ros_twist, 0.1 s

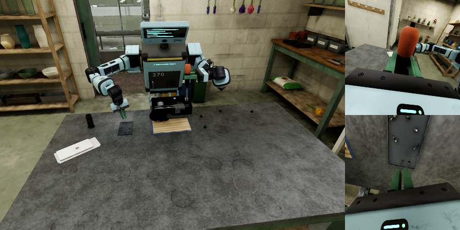R 486 -317 824, -9 15 -99, 34 -93 -17, 8. L 597 90 1150, 8 -100 -1, -100 -8 0, 29. Base. Camera 1697 -108 1593, -84 9 -54, 11 99 0

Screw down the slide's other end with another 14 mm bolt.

right_twist: {linear: {x: -0.017, y: -0.040, z: -0.047}, angular: {x: -0.49, y: 0.14, z: -0.37}}
right_gripper: {position: 0.009}
left_twist: {linear: {x: 0.014, y: 0.048, z: -0.057}, angular: {x: 0.00, y: 0.03, z: 0.03}}
left_gripper: {position: 0.000}
cmd_vel: {linear: {x: 0.000, y: 0.000}, angular: {z: 0.00}}
